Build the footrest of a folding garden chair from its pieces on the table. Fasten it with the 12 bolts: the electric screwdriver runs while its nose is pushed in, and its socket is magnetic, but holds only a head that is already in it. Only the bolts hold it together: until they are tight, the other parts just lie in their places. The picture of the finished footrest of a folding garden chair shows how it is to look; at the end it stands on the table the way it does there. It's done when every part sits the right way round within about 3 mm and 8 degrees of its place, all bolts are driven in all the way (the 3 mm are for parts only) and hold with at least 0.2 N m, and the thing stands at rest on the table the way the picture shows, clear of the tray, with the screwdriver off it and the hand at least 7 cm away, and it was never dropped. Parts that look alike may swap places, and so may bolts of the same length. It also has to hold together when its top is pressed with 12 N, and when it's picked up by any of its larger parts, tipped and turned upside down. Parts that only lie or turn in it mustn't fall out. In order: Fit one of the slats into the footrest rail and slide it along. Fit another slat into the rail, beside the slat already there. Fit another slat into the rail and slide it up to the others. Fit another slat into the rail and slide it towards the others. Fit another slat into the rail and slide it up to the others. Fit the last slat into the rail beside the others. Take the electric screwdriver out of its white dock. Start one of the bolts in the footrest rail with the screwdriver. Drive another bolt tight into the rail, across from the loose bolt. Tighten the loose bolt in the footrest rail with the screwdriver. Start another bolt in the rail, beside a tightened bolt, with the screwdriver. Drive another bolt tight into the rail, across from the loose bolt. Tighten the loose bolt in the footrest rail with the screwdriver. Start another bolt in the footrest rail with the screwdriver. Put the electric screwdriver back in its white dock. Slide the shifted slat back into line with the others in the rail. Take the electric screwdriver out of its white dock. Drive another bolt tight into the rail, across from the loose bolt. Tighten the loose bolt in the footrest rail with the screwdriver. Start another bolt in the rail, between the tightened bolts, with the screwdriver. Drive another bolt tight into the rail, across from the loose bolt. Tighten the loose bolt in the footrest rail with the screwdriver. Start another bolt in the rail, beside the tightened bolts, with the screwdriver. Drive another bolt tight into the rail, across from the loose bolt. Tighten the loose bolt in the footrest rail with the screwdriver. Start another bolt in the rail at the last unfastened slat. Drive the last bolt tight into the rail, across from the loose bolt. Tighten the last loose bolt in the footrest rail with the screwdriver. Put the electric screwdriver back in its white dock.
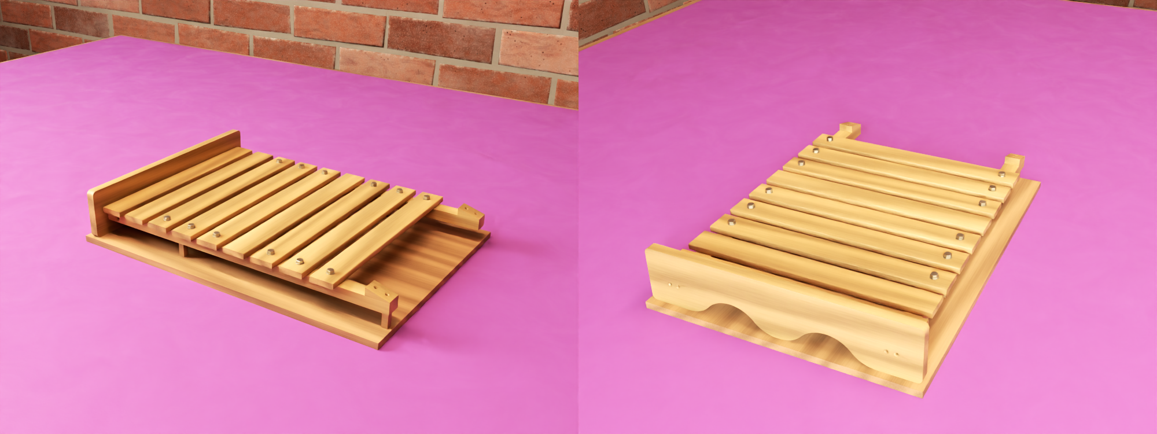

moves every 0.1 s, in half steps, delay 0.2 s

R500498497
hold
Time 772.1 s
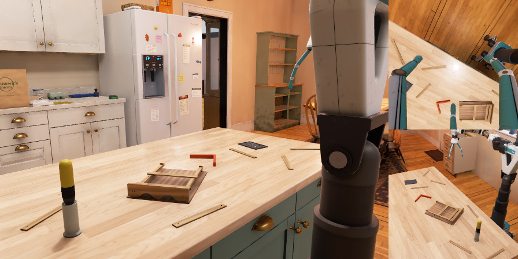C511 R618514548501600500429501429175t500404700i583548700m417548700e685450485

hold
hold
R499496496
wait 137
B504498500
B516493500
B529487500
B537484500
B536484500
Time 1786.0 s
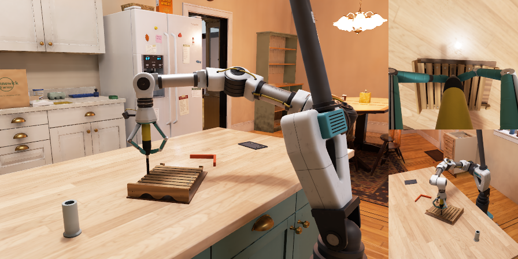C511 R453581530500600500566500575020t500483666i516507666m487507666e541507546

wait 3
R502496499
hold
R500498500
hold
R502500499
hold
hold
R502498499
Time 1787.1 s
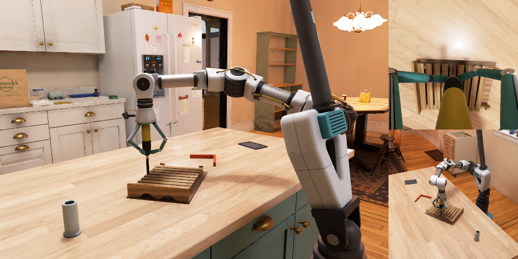C511 R452581530500600500566500575020t500483666i516507666m487507666e540508546

R502500499
hold
Rt500521487i472483475
hold
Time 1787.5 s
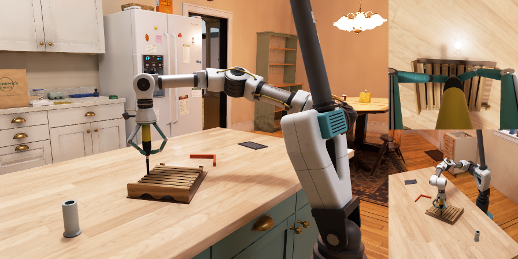C511 R453581530500600500566500575020t500483666i516507666m487507666e541508547

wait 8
Rm519489485
hold
hold
Ri472482475
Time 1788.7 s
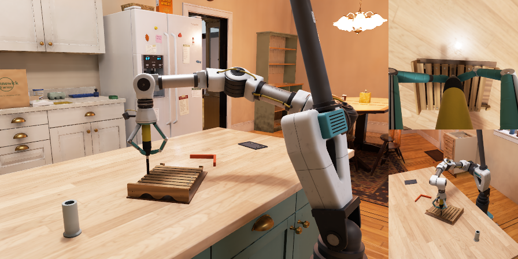C511 R453581530500600500566500575020t500483666i515508666m487507666e541508547

Rm520490485
hold
hold
Ri473482475
R500502497t500521486
R500504497
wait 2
R502504499
hold
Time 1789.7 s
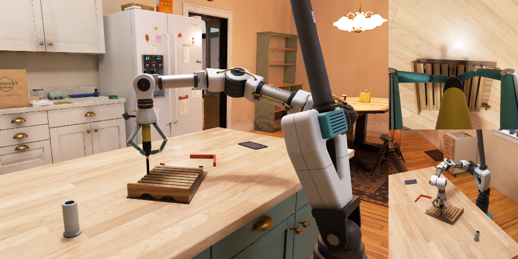C511 R453582530500600500566500575020t500483666i515507666m487507666e541508547

hold
R500504497
hold
hold
R502504499
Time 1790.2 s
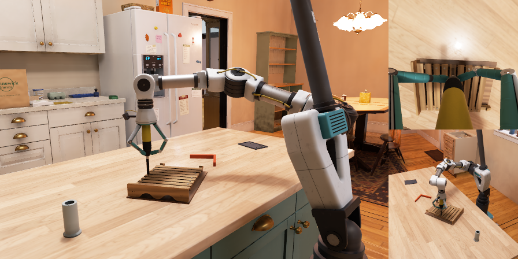C511 R453582530500600500566500575020t500483666i516507666m487507666e541508547

hold
R500504497
R500504497
hold
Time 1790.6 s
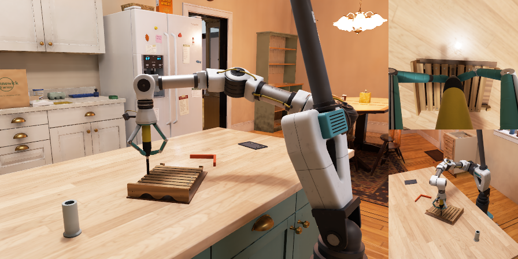C511 R453582530500600500566500575020t500483666i516507666m487507666e541508547

hold
hold
hold
hold
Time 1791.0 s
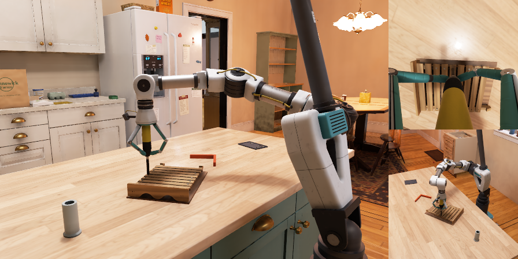C511 R453582530500600500566500575020t500483666i516507666m487507666e541508547

Re492538509
hold
R500504500i473483476
R502504499
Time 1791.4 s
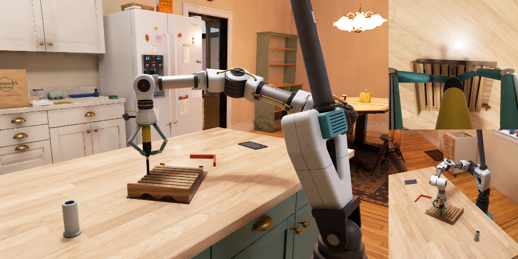C511 R453582530500600500566500575020t500483666i516507666m487507666e540509547

R500504497502502499500i472482475
hold
hold
R500504497500502500500
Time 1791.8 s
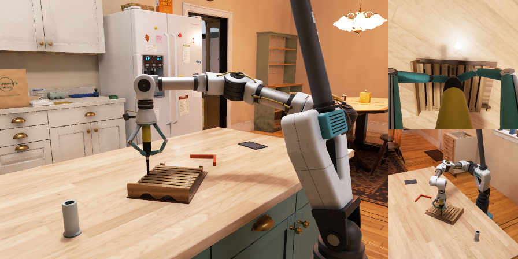C511 R453582530500600500567500575020t500483666i515507666m487507666e540512548

hold
hold
R500506497
Ri473483476
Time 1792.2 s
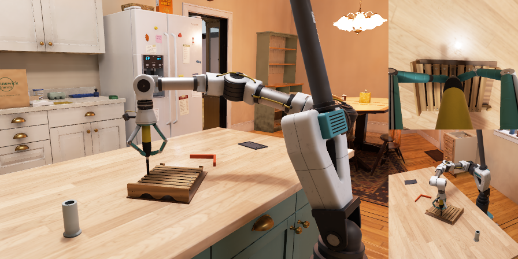C511 R453582530500600500567500574020t500483666i515507666m487507666e540512548

R500504497502502499500
Ri472482475
R500504497
hold
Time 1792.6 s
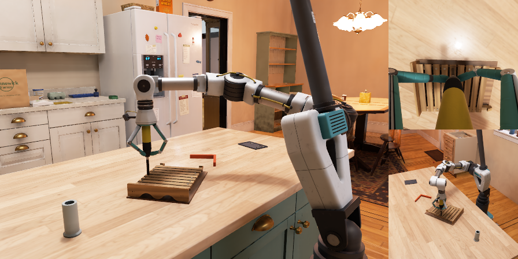C511 R453583530500600500568500573020t500483666i515507666m487507666e540513548

Ri473483476
R502506499500502500500
Ri472482475
R502504499
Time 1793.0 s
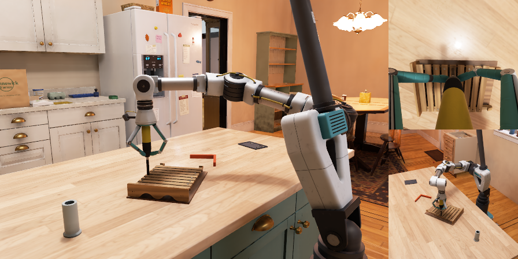C511 R453583530501600500568500573020t500483666i515507666m487507666e540513548

hold
R500504497
hold
R500504497503502500500i472483476
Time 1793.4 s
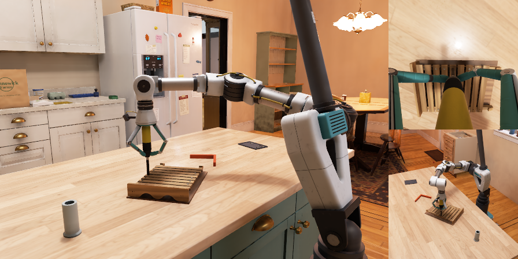C511 R453583530500600500569500573020t500483666i515507666m487507666e540513548

hold
R500504497i472482475
R502506499500502500500
hold
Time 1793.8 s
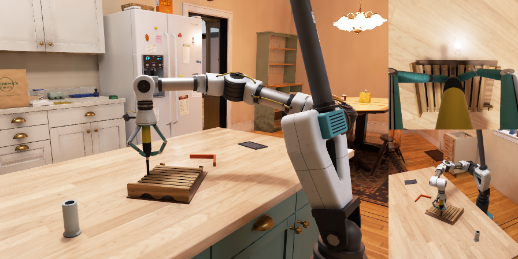C511 R453583530500600500569500572020t500483666i515507666m487507666e540513548

R502504499i473483476
R500496497500500500500t500520487i472486478m517487485
R500496497t500521486i472485477m518488485
R500498497
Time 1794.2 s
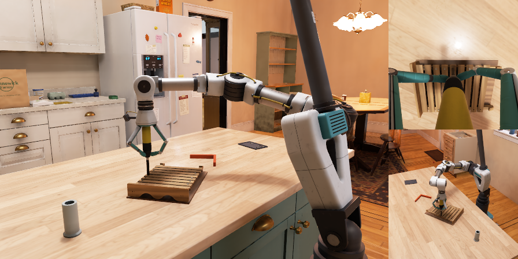C511 R453583530500600500570500572020t500483666i517506666m488508666e540513549

hold
Rm518488485
hold
R500500497
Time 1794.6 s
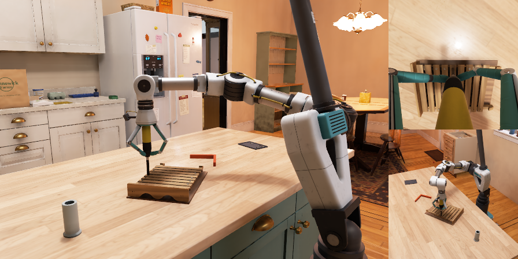C511 R453583530500600500569500572020t500483666i516507666m488508666e540512549

R500498497
Rm518487485
R500498497i472485476
hold
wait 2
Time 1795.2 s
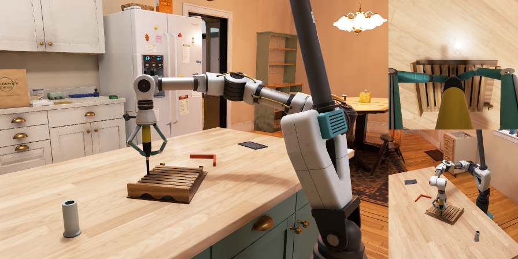C511 R453583530500600500569500572020t500483666i516507666m488507666e540512549

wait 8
R500502497
hold
R502504499
R502506499500502500500m518487485
Ri472485476
Ri471485476
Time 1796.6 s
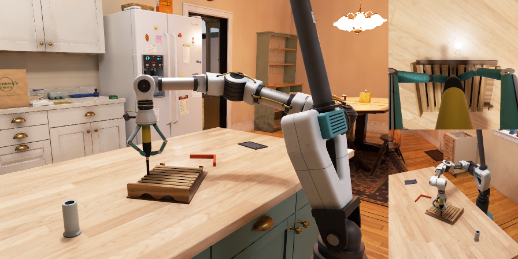C511 R453583530500600500569500572020t500483666i516507666m488507666e540512548

R500504497
R500504497502502499500
Rm518486485
Ri472486477
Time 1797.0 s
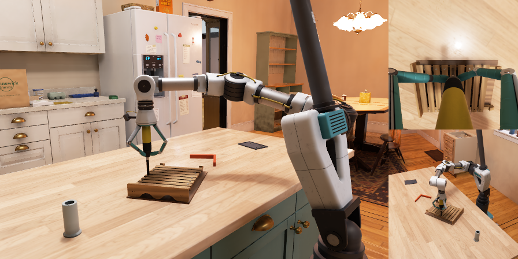C511 R453583530500600500570500571020t500483666i516507666m488508666e540513549

R500496497500500500500i472487478
Ri471485476
Ri471485475
Ri471485476
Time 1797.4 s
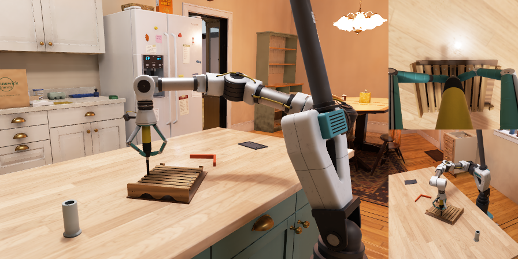C511 R453583530500600500570500571020t500483666i516507666m487507666e540512548

Ri472485477
hold
Ri472485476
Ri471485476
R502498496
Ri472485476
Ri472485477
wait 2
Ri471485476
hold
Ri472485477
R502498496500500500500
R504498492505500503500
R508500488512500508500i471485476
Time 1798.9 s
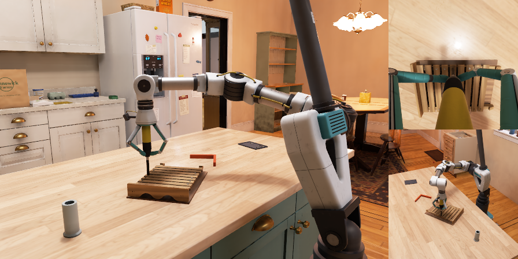C511 R453583530500600500570500571020t500483666i516507666m487507666e540512548

R510500484516500510500
R511500483517500511500i472485477
R510502484517500511500
R510502484519500513500
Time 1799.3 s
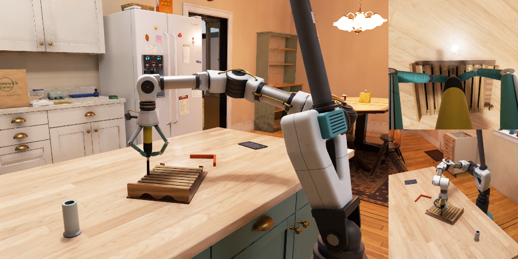C511 R453583529495600508570498571020t500483666i516507666m488507666e542508550

R511502483519500513500i471485476
R511502483517500514500
R511504483517500514500
R511504483517500514500i472485477
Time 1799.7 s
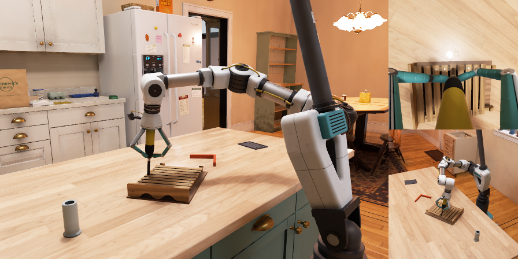C511 R454583528488598518570496571020t500483666i516508666m487507666e544504550

R511506483519500513500
R510506484519500513500
R510506484519500513500
R508506485517500511500
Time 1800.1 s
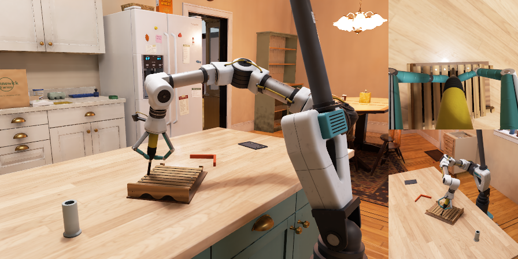C511 R456583526479593529571494570020t500483666i516508666m487507666e546498549

R507500486512500508500i472485476
R504494489i471485476
R506486492
R509480492i471484475
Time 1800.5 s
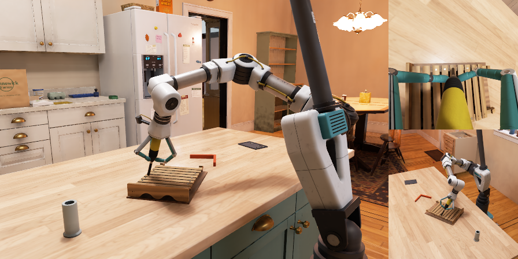C511 R457584525473589537571492570020t500483666i515508666m487507666e547495546

R516476492
R519476489
R516482492
hold
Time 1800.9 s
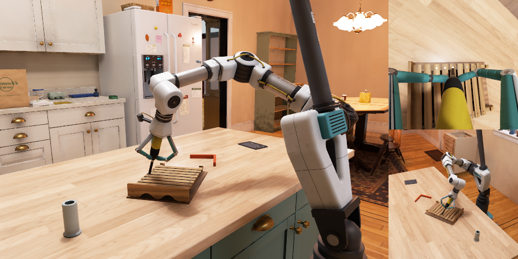C511 R458582524473589537571493570020t500483666i515508666m487507666e548493546

hold
hold
hold
hold
R500496497
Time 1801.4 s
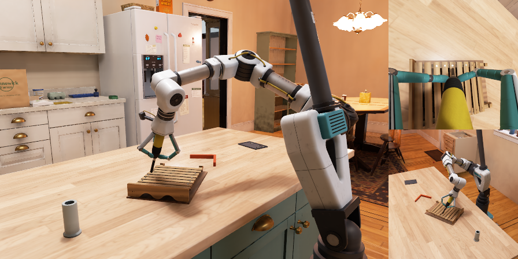C511 R460580523473589537571492570020t500483666i515508666m487507666e549492546

hold
Ri472483475
hold
hold
Rm519488485
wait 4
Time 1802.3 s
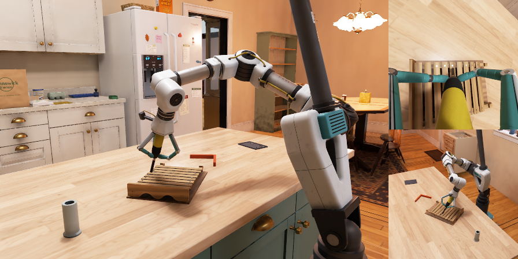C511 R460580523473589537571492570020t500483666i515508666m487507666e549492546

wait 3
Ri472483476
hold
hold
R503494497499500498500
R512482498495500494500
R526464499487500490500
R554454496480500485500e536490540
R583452493475500482500
R608460488472498479500
